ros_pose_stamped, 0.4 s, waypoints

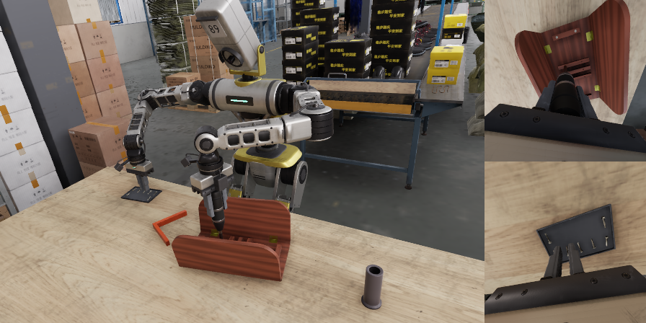R 324 -385 803, 0 1 -100, 6 -100 -1, 14. L 497 151 953, 0 0 -100, -97 23 0, 38. Base. Camera 1087 664 1462, -74 -52 -43, -53 84 -10
right_pose: {position: {x: 0.3244, y: -0.3845, z: 0.8026}, orientation: {x: -1.000, y: -0.030, z: -0.001, w: 0.003}}
right_gripper: {position: 0.0135}
left_pose: {position: {x: 0.4974, y: 0.1507, z: 0.9528}, orientation: {x: -0.620, y: 0.785, z: -0.001, w: 0.002}}
left_gripper: {position: 0.0375}
base: {forward: 0.0000, left: 0.0000, turn_left: 0.000}

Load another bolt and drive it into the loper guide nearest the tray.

right_pose: {position: {x: 0.3245, y: -0.3845, z: 0.8026}, orientation: {x: -1.000, y: -0.030, z: -0.001, w: 0.003}}
left_pose: {position: {x: 0.4960, y: 0.1507, z: 0.9481}, orientation: {x: -0.620, y: 0.785, z: 0.001, w: 0.001}}
left_gripper: {position: 0.0000}
